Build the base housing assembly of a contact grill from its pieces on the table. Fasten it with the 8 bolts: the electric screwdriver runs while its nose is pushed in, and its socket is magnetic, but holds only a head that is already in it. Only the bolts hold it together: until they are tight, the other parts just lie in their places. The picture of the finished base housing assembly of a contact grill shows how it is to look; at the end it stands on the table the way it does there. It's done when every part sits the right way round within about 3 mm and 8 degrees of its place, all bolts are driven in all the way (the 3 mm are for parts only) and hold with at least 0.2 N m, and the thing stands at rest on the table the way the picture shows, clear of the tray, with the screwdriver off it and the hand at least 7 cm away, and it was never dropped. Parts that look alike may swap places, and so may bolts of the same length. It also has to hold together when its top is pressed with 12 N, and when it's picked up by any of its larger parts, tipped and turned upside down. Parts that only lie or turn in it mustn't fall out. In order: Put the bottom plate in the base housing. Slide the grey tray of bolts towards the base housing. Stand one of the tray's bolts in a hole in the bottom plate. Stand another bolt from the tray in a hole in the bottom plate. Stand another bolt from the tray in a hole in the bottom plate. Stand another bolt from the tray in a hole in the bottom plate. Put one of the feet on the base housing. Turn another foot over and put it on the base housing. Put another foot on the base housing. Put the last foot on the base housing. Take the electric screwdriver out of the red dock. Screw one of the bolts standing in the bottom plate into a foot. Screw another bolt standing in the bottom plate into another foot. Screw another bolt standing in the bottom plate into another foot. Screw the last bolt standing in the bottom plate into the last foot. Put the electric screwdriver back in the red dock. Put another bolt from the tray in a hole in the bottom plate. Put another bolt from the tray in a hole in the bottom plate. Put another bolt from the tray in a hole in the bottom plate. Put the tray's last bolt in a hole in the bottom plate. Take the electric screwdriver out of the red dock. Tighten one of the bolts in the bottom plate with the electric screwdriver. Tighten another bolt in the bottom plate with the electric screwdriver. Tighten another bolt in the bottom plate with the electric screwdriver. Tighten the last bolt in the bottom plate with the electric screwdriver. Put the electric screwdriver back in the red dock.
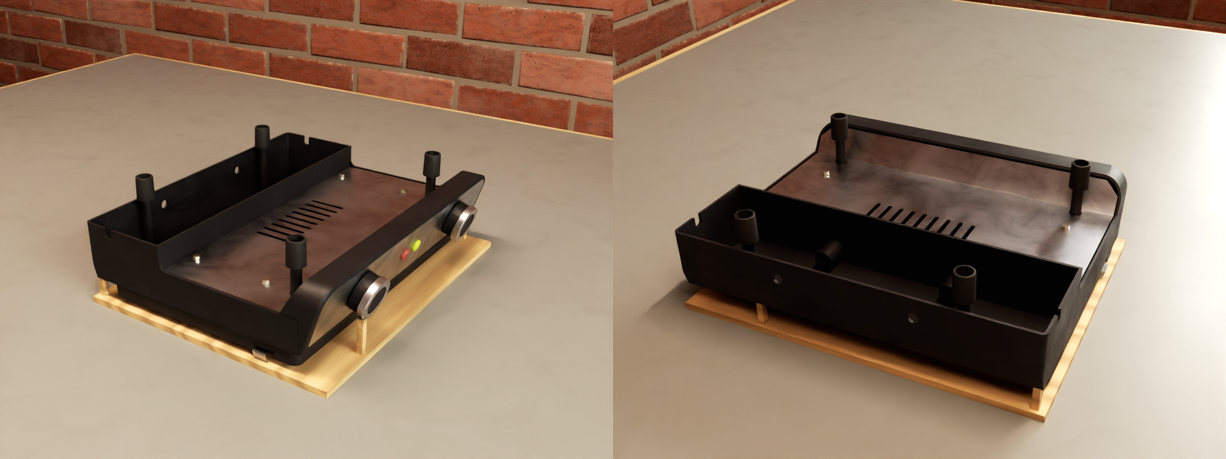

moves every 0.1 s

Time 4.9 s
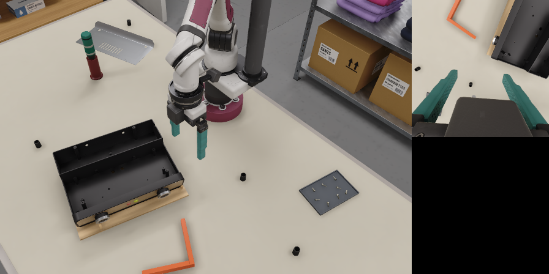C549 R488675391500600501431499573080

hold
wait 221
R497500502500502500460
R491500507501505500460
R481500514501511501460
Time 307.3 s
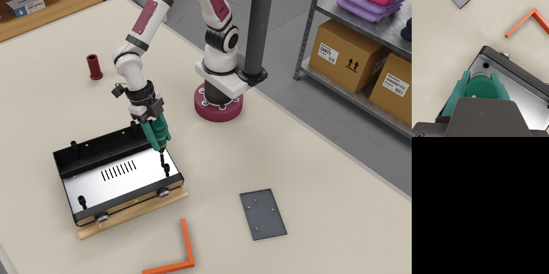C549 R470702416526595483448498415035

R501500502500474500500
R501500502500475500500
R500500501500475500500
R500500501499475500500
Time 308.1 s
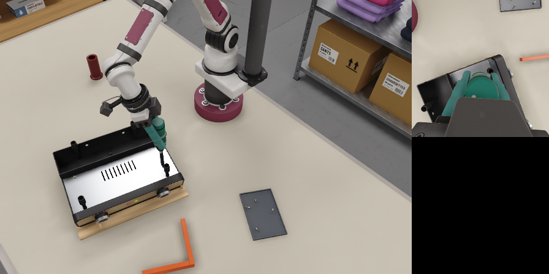C549 R469700417531595500503498400035

R501486501
hold
R500497500
hold
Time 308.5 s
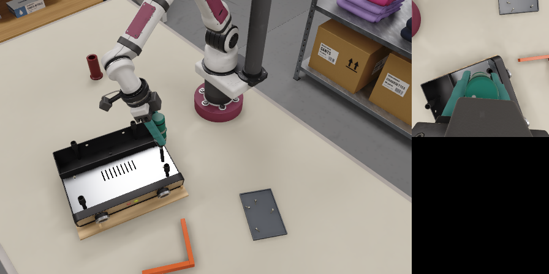C549 R470696417531595499503498400035

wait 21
R499499499500503500500
R497499499500510501500
R496499498501518502500
R495499498502524503500
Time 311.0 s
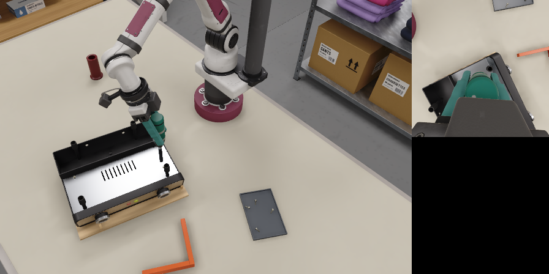C549 R469696417530595496490499400035

R495499497503528502500
R494500497503529502500
R494500497503530502500
R494500497503529502500
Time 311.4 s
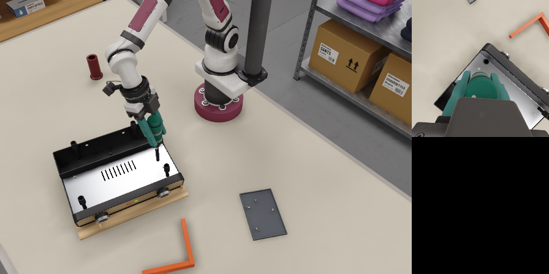C549 R467696415523597489451502413035

R495499498503529501500
R495499498503529501500
R494499498504530501500
R494500498504530500500
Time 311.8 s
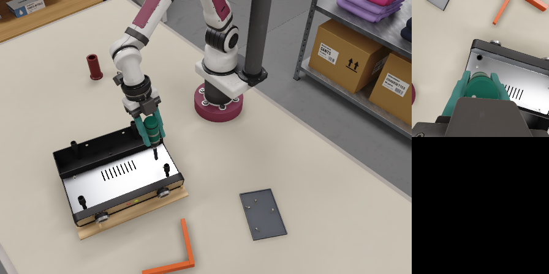C549 R465696414516598485420504440035

R494500497504529500500
R495501497503529500500
R495500498503529499500
R494500499503529499500
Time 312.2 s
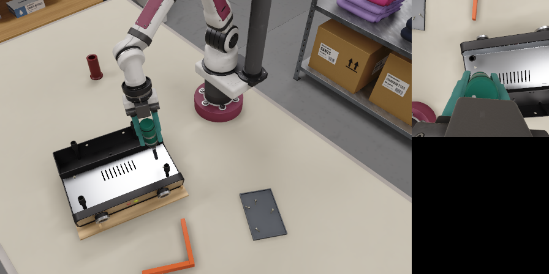C549 R463697412510598484403507478035

R494500499504529498500
R495500499503529498500
R495500499503529498500
R494499498503530498500
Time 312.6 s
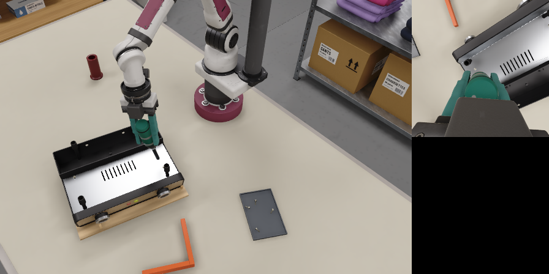C549 R460697411507599485402509520035

R495499498502530497500
R495499499502529497500
R496500499501524498500
R497499499501518498500
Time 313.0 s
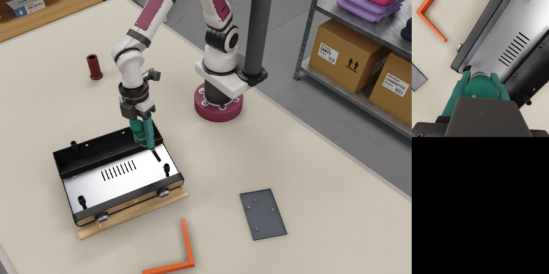C549 R458697410505599486418512556035

R499499499500511499500
R499499500500505499500
R500499500
hold
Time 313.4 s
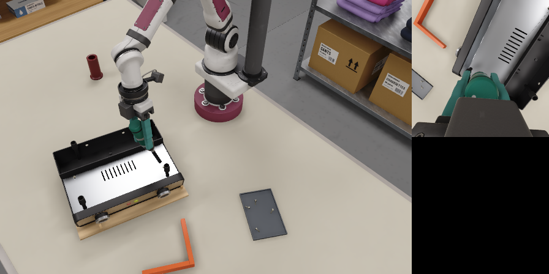C549 R457697410505599486425513564035

hold
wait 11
R500501501
R501506501
R502511501
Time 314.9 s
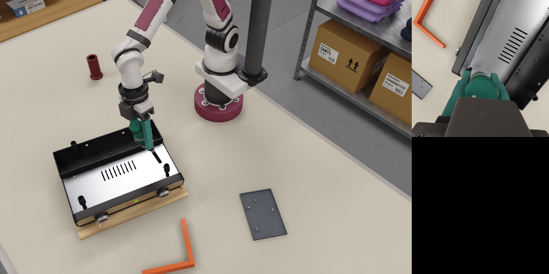C549 R458698410505599486424513564035

R503512501
R503510501
R502507501
R501504500
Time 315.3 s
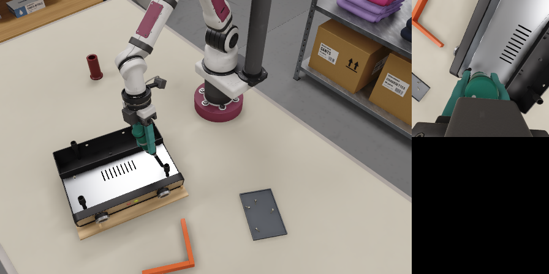C549 R459703410505599486424513564035

R501501500
hold
R502500500
R504499501500499502500
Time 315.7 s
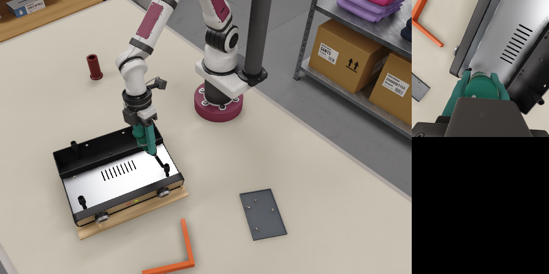C549 R459703410505599486424513564035

R508498502497496507500
R511497503495492511500
R512497503494488512500
R511498503494485511500
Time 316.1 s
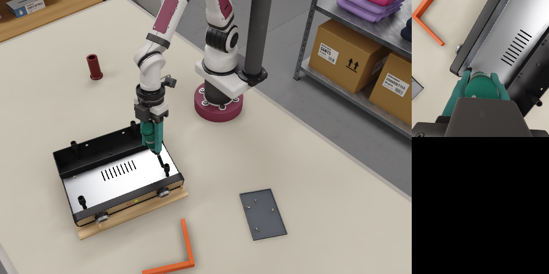C549 R463702411493598479417506556035

R511499503495484510500
R510500503497483508500
R506500502499482504500
R503501501500482501500
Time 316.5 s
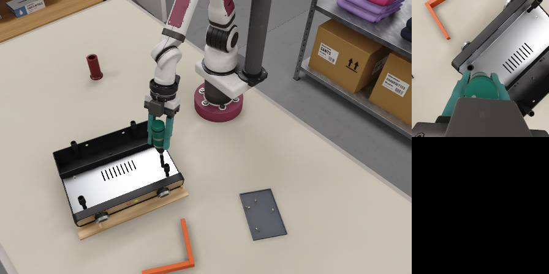C549 R467702413488595471406498534035

R501501500500483500500
R501501500500489500500
R500501500501503500500
R499501500501514500500
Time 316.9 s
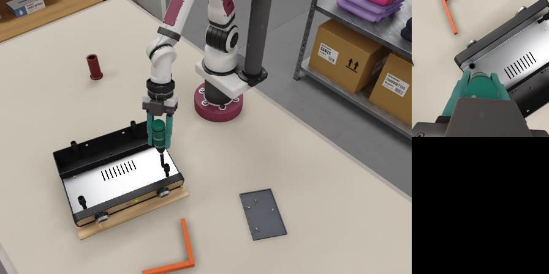C549 R468702413491595469402498521035

R498501501500519500500
R498501501500513500500
R500501500500497500500
R501501500501483500500
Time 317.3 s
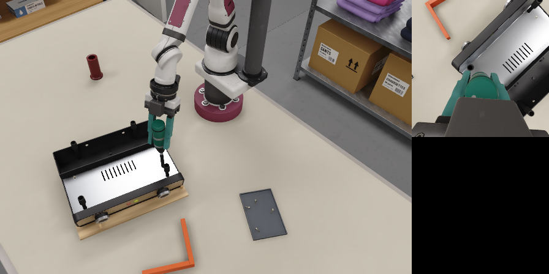C549 R467702413487595471406498534035

R501501500501476500500
R501500499501475500500
R501499500500475500500
R502499500500475500500
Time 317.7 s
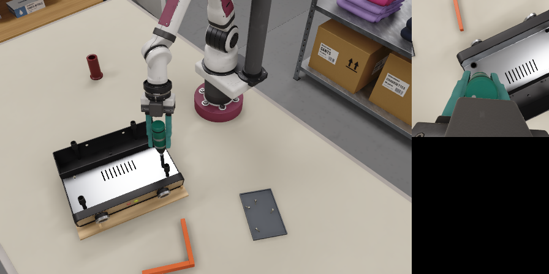C549 R468702413499595469400499500035

R502499500500474501500
R502499500501474501500
R501499501500475500500
R501499501500475500500
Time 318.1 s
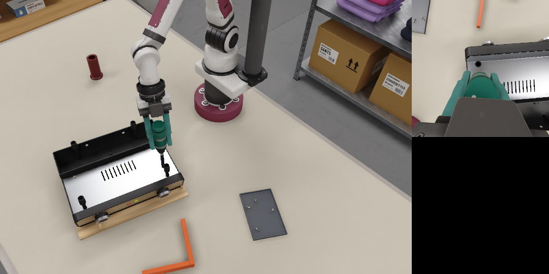C549 R469702414510595470407498464035

R501499501500474501500
R501499501500474501500
R501499501500475501500
R501499501500475501500
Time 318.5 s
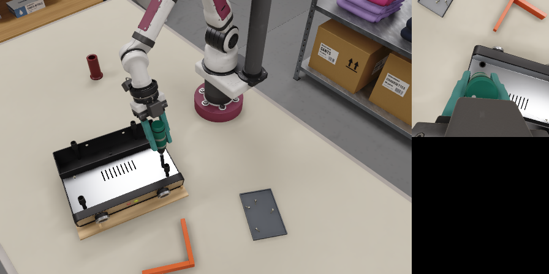C549 R470702414520595476426499433035

R501499501500475501500
R501499501500475501500
R501499502500474501500
R501499502500474501500
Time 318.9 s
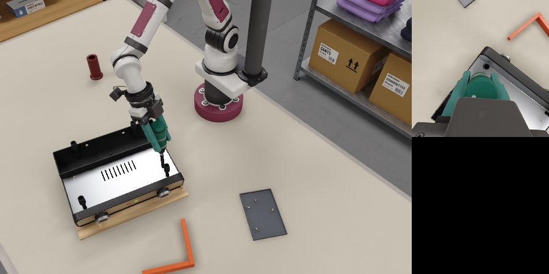C549 R470702415527595485455499411035

R501499502500475500500
R500499502500475500500
R500499502499475500500
R500497501499479500500
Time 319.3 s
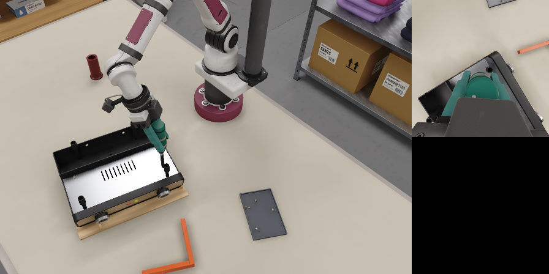C549 R470702416531595495489498401035

R500491501500488501500
R500486500
R500484500
R500487500
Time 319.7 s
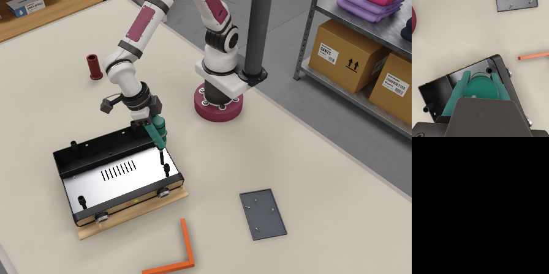C549 R470698417530595498500498400035

hold
R500498500
hold
hold
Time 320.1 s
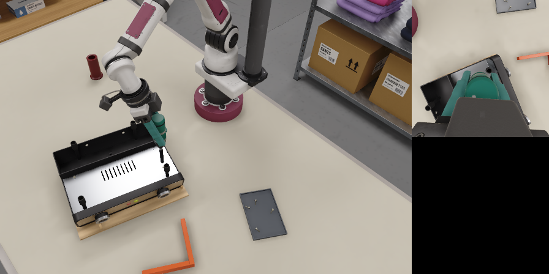C549 R470696417531595498500498400035

R500499500
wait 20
R499499500500503500500
R498499499500508500500
R497499498501516501500
R496500497502522502500
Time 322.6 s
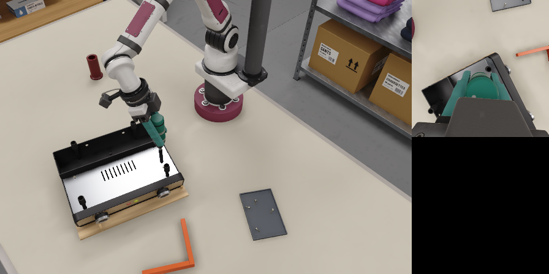C549 R469696416530595495488499401035

R495500497503526503500
R494500497503528503500
R494500498503529502500
R495499498503528501500
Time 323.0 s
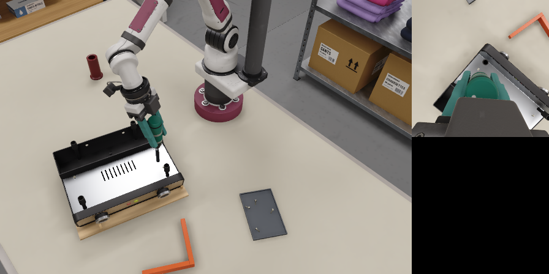C549 R467696415523597489451501413035

R495499498503528501500
R494500497503528501500
R494500497504528501500
R494500498504528501500
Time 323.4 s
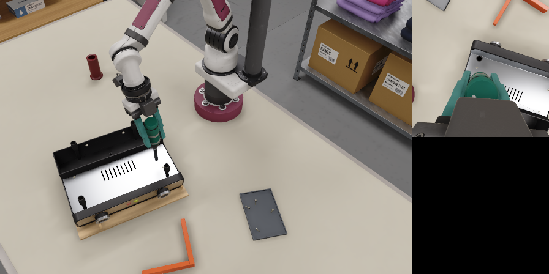C549 R465697413517597485421504439035

R494500498504528500500
R495500498503528500500
R495499498503528499500
R495499499503528499500
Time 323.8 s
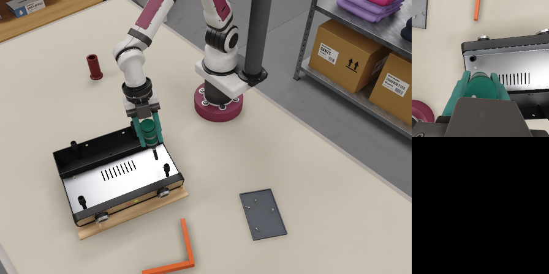C549 R463697412511598484403507475035

R494499499503528498500
R495499498503528498500
R495499498503528498500
R495500498503528498500
